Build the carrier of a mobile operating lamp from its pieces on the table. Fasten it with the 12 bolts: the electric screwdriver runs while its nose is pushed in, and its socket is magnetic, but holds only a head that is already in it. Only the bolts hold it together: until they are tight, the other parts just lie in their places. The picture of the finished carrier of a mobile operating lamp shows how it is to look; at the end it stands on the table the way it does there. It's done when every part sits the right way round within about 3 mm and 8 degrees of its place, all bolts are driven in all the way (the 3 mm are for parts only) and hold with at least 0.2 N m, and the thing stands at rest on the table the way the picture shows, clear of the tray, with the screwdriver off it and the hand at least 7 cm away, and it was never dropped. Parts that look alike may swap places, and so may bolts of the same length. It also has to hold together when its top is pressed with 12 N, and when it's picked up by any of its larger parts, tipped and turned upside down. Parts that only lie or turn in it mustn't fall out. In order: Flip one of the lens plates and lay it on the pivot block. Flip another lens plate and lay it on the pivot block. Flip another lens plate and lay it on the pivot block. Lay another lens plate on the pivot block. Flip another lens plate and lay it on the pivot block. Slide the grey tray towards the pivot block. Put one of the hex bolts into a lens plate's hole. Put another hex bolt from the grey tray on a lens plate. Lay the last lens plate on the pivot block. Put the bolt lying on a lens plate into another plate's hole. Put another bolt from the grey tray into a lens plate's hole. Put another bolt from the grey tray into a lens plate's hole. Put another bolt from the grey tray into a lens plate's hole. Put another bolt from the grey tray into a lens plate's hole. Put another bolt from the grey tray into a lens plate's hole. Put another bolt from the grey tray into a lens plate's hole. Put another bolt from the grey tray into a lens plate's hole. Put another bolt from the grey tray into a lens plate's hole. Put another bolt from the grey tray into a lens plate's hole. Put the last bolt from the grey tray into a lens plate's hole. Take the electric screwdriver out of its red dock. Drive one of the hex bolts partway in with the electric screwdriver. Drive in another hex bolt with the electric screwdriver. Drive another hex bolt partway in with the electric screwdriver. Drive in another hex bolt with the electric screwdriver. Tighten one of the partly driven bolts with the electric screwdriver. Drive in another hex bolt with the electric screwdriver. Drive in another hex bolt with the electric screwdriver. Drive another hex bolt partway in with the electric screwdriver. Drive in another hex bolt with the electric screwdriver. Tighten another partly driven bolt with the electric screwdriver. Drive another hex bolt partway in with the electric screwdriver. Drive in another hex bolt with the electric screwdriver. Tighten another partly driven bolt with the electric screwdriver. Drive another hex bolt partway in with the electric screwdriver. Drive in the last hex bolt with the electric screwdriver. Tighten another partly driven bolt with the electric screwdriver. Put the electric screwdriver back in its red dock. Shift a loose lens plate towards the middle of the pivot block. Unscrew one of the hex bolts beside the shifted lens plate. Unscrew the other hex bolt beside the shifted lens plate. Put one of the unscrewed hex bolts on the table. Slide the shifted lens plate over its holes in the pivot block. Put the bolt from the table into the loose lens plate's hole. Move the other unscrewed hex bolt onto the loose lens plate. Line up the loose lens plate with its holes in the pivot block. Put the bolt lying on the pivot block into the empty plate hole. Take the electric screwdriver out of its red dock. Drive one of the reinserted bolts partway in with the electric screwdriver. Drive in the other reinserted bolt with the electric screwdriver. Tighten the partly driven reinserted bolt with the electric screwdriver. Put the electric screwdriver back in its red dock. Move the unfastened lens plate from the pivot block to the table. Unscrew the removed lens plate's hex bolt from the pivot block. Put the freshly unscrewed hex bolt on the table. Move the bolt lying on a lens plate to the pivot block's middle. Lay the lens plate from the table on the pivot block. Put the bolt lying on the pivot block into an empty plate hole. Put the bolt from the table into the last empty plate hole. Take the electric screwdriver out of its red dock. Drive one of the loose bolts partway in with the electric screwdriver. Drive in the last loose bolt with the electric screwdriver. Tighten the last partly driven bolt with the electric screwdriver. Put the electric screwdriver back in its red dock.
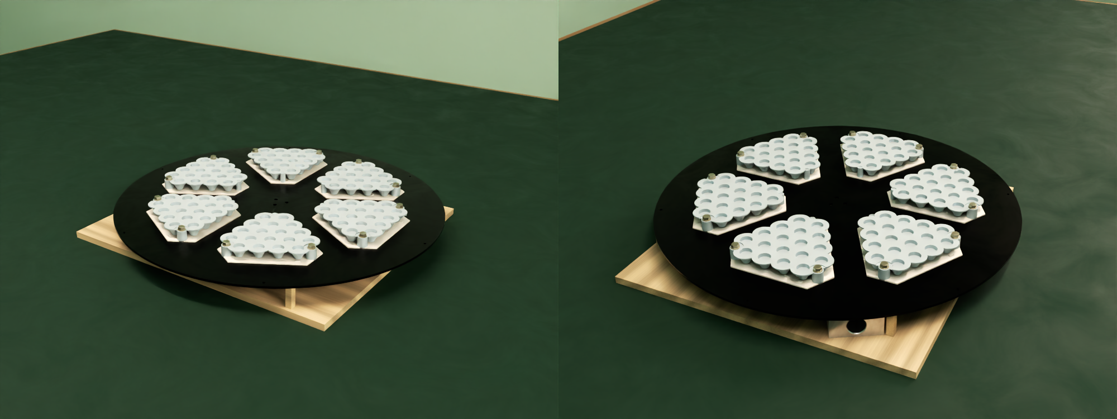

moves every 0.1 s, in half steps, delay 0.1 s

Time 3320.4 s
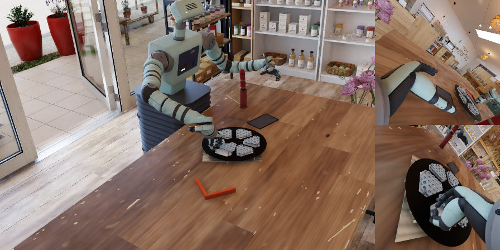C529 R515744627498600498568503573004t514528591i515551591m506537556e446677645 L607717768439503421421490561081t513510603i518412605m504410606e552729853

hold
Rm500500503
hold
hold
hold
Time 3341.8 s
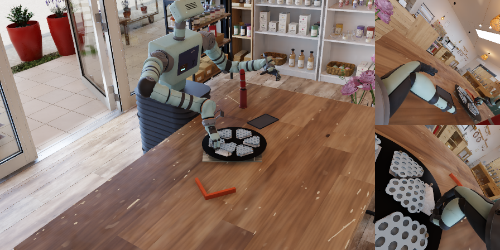C529 R517744628500600502521502402000t514531590i516545592m505537559e443668645 L608717768439503421421490561081t513510603i518412605m504410606e551728853

hold
R497498503m500500497
R497500503
hold
R497500503500498500500m500500499
R497500503500490500500t501503499
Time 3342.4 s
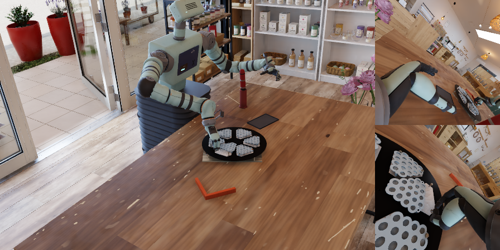C529 R517744628500600502521502402000t514531590i516545592m505537556e443668645 L608717768439503421421490561081t513510603i518412605m504410606e551728853

R499498501500478500500
R499498501500464500500
R499498501500454500500e479488501
R500498503501450499500i501496498
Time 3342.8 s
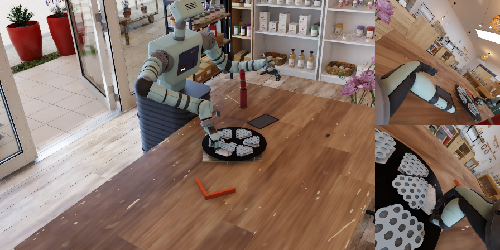C529 R517744628499600502545502411000t515531591i516545592m505537555e439667645 L607717768439503421421490561081t513510603i518412605m504410606e552729854

R500498503501448499500
R497498503500448500500
R497498503500448500500
R497498503501448499500
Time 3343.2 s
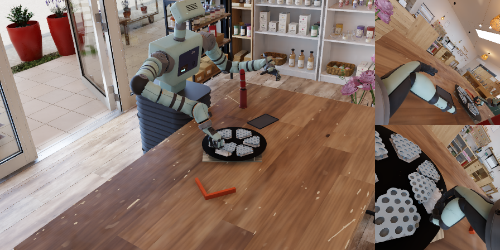C529 R517744628498600502576503435000t515531591i516545592m505537555e435665646 L608717768439503421421490561081t513510603i518412605m504410606e552729854

R496498501501450499500t500503498
R497498500500450500500
R497498500500448500500
R497498500500448500500
